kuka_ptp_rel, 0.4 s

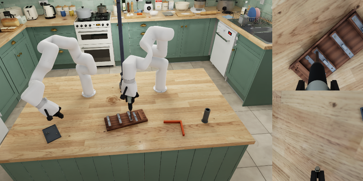R joints -24 15 -8 119 27 72 -61, 452 -461 113, -11 53 -84, 23 -81 -54, 2. L joints 32 4 3 112 0 63 6, 467 43 231, 2 -2 -100, -48 -88 1, 34. Camera 1444 44 1028, -80 4 -60, 7 100 -3

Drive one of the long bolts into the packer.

R: PTP_REL {A1 -2.80, A2 -1.26, A3 3.65, A4 4.57, A5 7.39, A6 1.48, A7 -27.77}
R: GRIP(0.0)
L: GRIP(0.2)
